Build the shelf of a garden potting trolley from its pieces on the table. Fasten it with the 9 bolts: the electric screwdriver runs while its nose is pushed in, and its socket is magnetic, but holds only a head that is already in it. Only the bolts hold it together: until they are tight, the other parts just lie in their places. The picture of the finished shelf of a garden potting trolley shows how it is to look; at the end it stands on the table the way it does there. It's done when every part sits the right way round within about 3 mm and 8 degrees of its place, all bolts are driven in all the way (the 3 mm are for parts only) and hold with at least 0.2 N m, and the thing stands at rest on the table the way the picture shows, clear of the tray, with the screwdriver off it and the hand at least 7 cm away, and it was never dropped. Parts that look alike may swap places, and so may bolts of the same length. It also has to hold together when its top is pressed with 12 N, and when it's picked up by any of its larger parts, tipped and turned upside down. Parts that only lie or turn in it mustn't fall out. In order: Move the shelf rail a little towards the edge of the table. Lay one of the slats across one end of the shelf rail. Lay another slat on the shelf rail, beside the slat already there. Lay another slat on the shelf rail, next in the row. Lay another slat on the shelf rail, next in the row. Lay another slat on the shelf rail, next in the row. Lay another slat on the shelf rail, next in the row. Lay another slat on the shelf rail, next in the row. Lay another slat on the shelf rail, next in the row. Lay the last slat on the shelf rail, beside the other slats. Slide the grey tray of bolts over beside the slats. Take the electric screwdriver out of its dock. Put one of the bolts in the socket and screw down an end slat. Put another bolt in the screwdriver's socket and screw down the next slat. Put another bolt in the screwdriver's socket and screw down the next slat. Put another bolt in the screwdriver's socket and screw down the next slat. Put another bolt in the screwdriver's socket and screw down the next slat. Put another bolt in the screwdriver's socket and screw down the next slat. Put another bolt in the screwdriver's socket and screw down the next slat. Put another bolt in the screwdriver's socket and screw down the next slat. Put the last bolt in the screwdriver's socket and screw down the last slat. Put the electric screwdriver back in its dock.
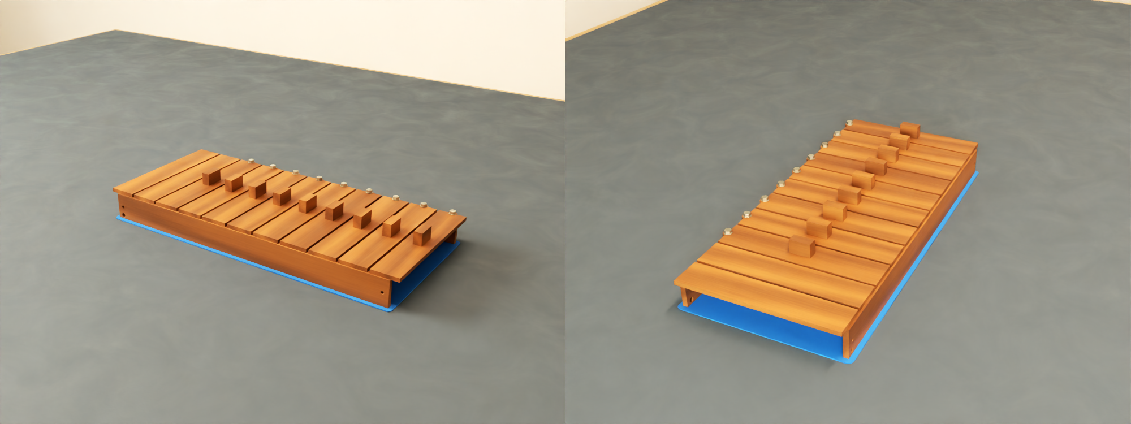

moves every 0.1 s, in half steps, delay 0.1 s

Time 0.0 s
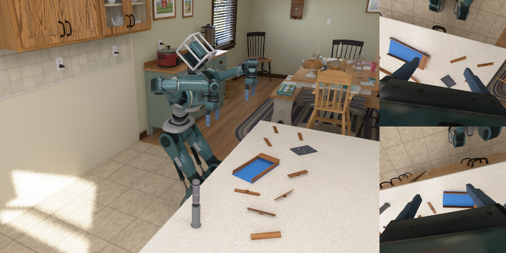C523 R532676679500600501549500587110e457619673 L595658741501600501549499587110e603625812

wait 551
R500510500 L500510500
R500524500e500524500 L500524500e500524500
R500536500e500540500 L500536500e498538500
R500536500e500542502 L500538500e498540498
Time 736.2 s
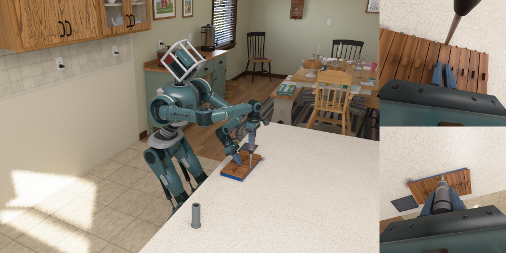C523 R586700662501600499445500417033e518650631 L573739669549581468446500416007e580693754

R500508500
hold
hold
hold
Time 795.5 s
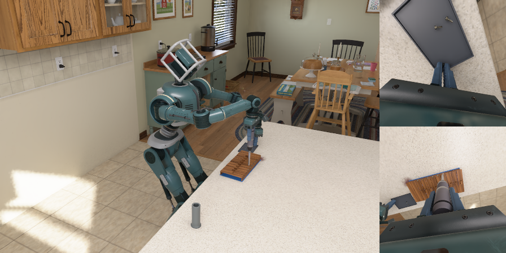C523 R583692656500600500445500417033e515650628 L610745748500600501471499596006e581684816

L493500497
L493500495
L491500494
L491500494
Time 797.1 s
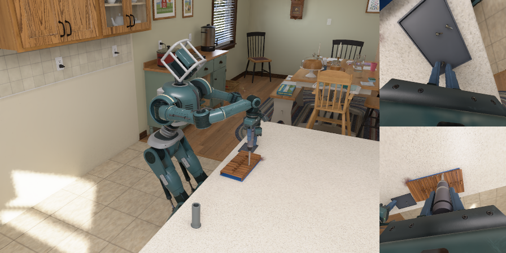C523 R583692656500600500445500417033e515650628 L608743746500600501471499596014e582684816

L502484502
L502490502
hold
hold
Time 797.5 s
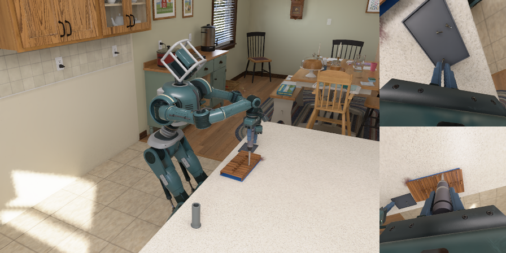C523 R583692656500600500445500417033e515650628 L609740747500600501471499596008e582682816

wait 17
L500500500500502500500
L500504500500504500500
L502512502500506500500
L504520501500508500500
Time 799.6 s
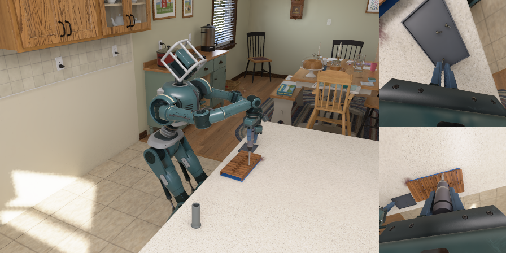C523 R583692656500600500445500417033e515650628 L609740747500600501473499596008e582682816

L506526501500508500500
L504524501500506500500
L502518500
L500510500
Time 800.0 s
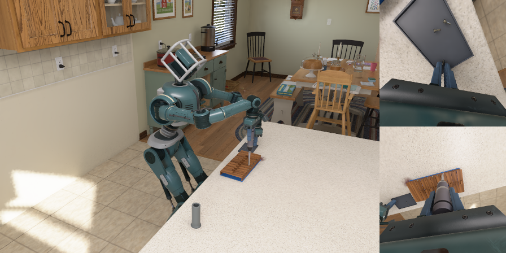C523 R583692656500600500445500417033e515650628 L610745747499600501478499598008e582683816

L500506500
hold
hold
L500500500500500500492
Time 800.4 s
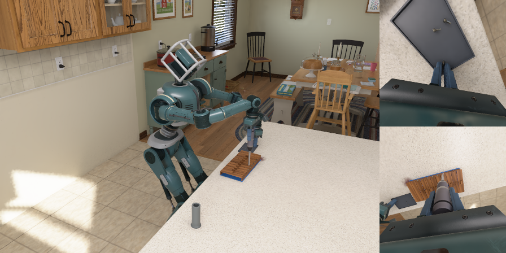C523 R583692656500600500445500417033e515650628 L610746747499600501478499598008e582684816

hold
hold
hold
hold
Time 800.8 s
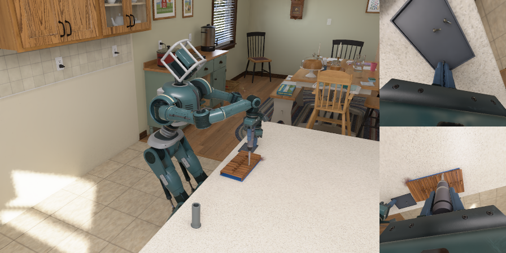C523 R583692656500600500445500417033e515650628 L610746747499600501478499598002e582684816

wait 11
L500498500
R498492500 L500488500
R498486500 L498474500
R498476502 L495454497498500500500
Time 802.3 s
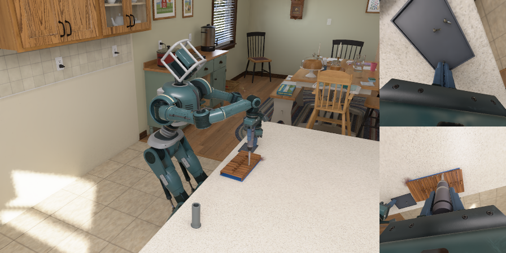C523 R583692656500600500445500417033e515650628 L610746747499600501478499598002e582684816

R499470504 L491442486493496504500
R499466506 L483438461482486512500
R495468507 L474450436472478520500
R492470510e497476503 L465472411463472526500
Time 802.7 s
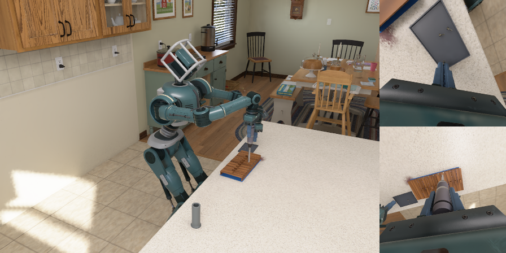C523 R582686656500600500445500417033e515647629 L608735743496600495474504596002e583681816

R491472514e494470501 L460488398456468534500
R490476519 L459494396455468538500
R486480521 L462490398457468540500
R485484524 L460492398458470544500
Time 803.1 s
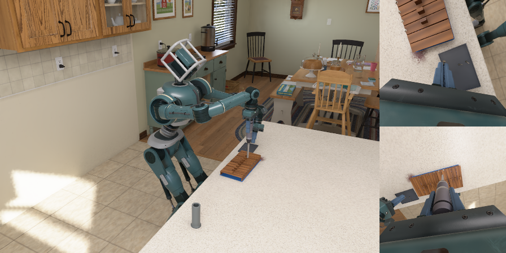C523 R581681659500600500445500417033e514643629 L600731723479591464451522584002e583686812

R485486524e494480501 L458490399461472545500
R485488526e493474504 L458488397461474547500e489550466
R487490523 L459486396464476551500
R492492518 L462486398464480553500
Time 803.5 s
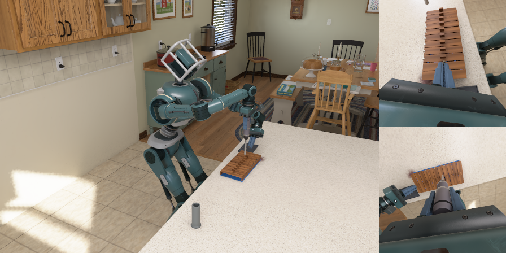C523 R577678664500600500445500417033e513639629 L592728702464567435428524565002e581696805

R494494511 L463486402466482552500
R497496505 L464488409469486547500
L467488421474490540500
L472492436483494526500
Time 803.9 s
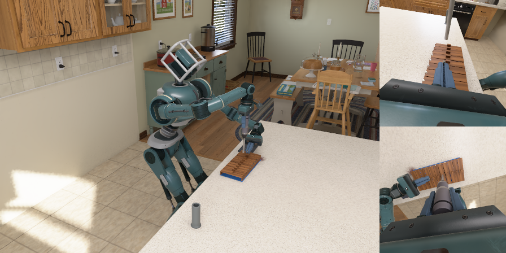C523 R576677667500600500445500417033e513638630 L585726681454533417414508551002e575708793

L477494450491498514500
L480496461
L483496469
L487496478
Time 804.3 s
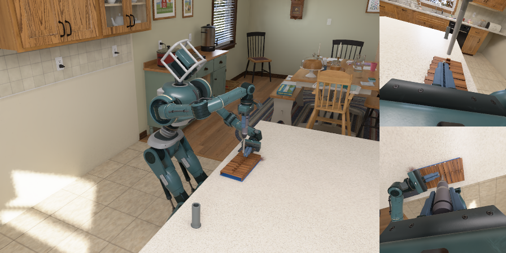C523 R576677667500600500445500417033e513638630 L580724670453519414412501548002e572714784

L491498488
hold
hold
hold
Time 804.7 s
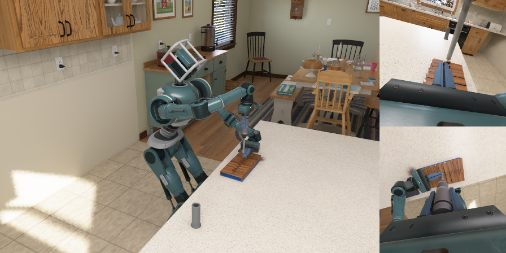C523 R576677667500600500445500417033e513638630 L578724666453519414412501548002e572714781

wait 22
R502498500
R505502497
R507504496
R507506496
